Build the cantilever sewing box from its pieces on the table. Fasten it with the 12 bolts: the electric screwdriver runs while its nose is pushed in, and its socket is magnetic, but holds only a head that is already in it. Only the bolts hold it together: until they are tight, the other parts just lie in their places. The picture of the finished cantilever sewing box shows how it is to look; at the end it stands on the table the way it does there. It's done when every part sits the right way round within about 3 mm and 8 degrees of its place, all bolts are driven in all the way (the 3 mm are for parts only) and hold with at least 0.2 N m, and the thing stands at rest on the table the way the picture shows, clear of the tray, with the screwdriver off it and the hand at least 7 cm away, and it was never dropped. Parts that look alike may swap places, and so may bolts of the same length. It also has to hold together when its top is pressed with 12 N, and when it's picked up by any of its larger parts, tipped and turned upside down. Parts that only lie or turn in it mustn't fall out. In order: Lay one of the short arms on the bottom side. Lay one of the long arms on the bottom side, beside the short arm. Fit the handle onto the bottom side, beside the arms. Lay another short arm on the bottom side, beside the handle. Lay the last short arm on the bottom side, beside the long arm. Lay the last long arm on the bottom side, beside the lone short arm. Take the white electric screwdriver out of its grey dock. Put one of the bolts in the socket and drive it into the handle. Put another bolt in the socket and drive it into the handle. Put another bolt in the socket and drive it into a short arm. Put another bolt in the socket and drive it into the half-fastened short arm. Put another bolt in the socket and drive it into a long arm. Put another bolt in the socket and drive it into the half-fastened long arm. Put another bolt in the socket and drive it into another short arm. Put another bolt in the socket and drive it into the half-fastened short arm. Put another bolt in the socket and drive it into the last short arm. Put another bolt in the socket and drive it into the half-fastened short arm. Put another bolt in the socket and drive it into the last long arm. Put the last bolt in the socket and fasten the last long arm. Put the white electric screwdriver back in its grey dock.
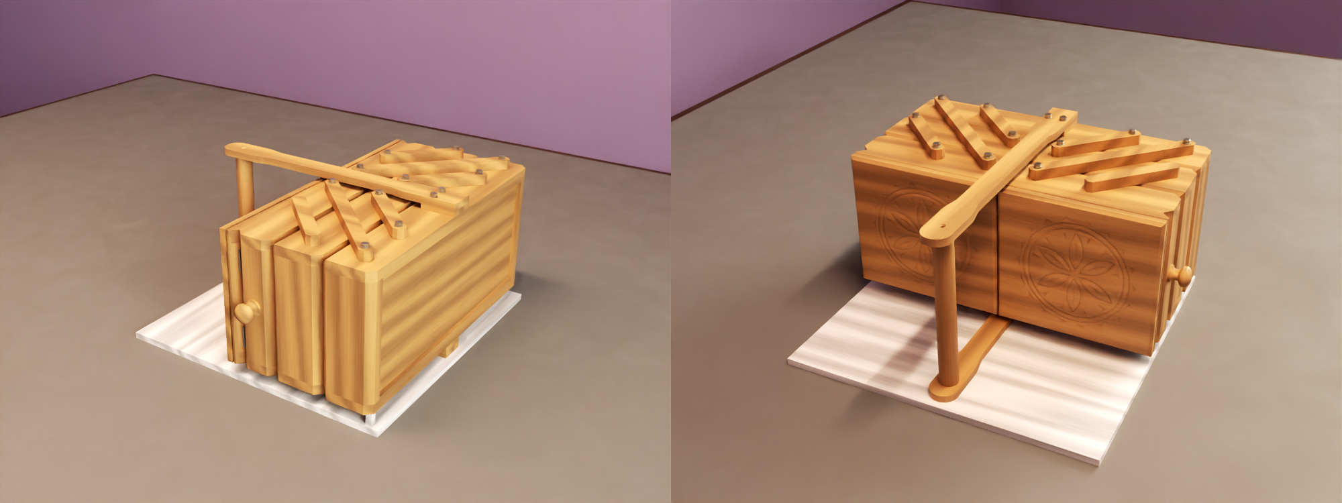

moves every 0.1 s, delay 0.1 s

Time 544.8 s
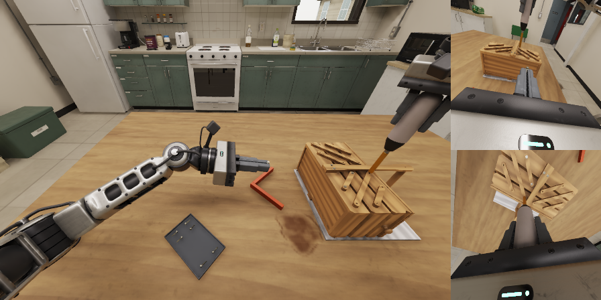C538 R599546332509599509430500572035e619513262 L525570324599512499499500400001e413580283

hold
hold
R500505500
hold
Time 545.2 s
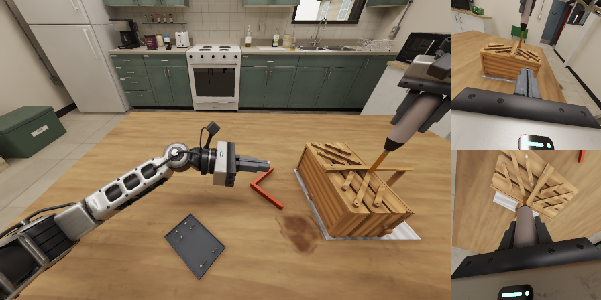C538 R599546332509599509430500572035e619513262 L525570324599511499499500400001e414580283

hold
L500500500
hold
hold
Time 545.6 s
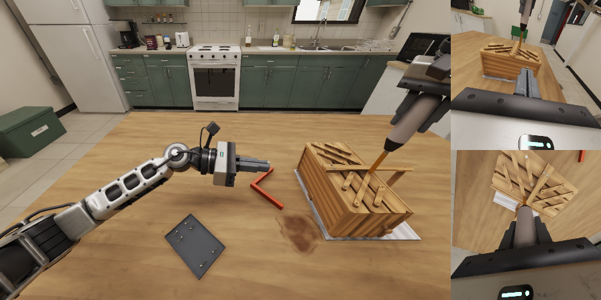C538 R599546332509599509430500572035e619513262 L525570324599511499499500400001e414580283

R501505500
hold
hold
hold
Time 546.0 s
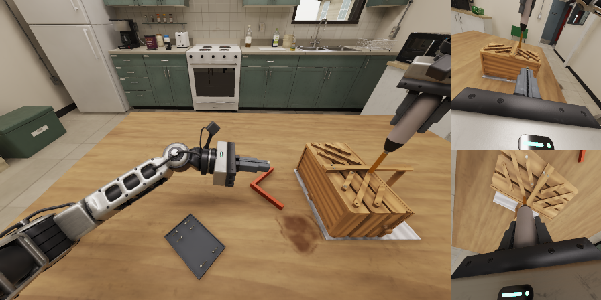C538 R599546332509599509430500572035e620513262 L525570324599511499499500400001e414580283

hold
hold
hold
hold
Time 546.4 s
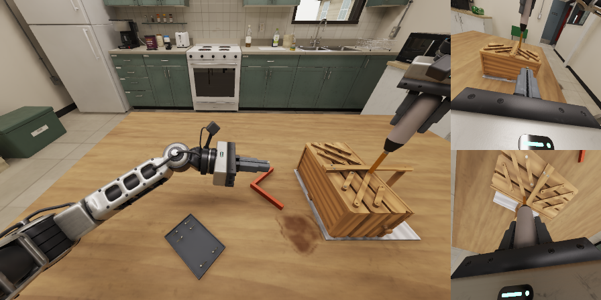C538 R599546332509599509430500572035e620513262 L525570324599511499499500400001e414580283

hold
hold
hold
R500505500
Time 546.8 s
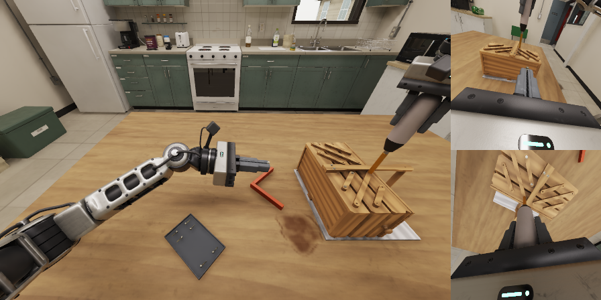C538 R599547332509599509430500572035e620513262 L525570324599511499499500400001e414580283

hold
hold
hold
hold
